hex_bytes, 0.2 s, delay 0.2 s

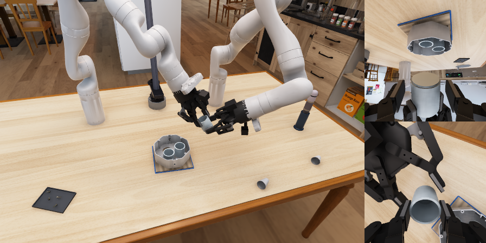R 81 466 634, 53 84 -8, -60 30 -74, 43. L 117 493 629, -82 56 12, -15 0 -99, 62. Camera 1438, 1 61 79, 100 -2 0

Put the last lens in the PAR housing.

7BE8257597DA7C9832A6C80F80D7427FB80A80445C
